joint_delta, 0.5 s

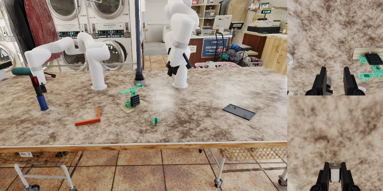R joints 22 -76 -90 135 -80 81 28, 166 -719 47, 0 0 -100, 79 62 0, 19. L joints -32 -22 39 132 25 79 35, 381 209 231, -21 -17 -96, 63 -77 0, 29. Camera 1271 55 525, -89 -2 -45, 0 100 -3

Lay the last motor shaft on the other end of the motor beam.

R497494509499502511499481 L500500500500501500499500
